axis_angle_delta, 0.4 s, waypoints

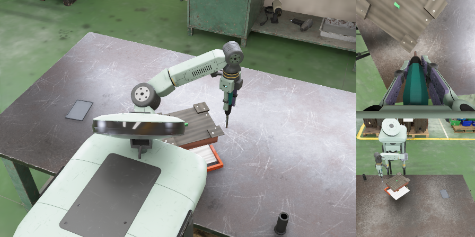R 698 -103 342, 0 0 -100, 98 -18 0, 27. Base. Camera -529 -409 1448, 67 29 -69, 39 -92 -1

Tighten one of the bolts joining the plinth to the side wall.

position: 4.8 7.7 0.0; rotation: 0.02 0.00 1.00 21.1; gripper: 0.0
